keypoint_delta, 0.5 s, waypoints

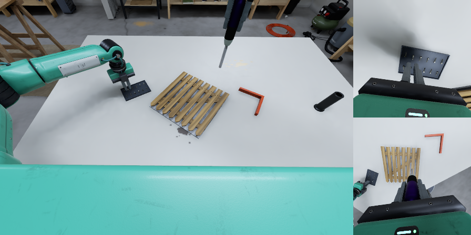R 167 209 447, 1 100 -2, 91 -1 -41, 30. L -262 551 523, 0 100 0, 86 0 51, 9. Base. Camera 593, 0 86 52, 100 0 0

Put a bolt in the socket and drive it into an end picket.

R397492505528500494468500510 L501500500495501497502500502 B500500501
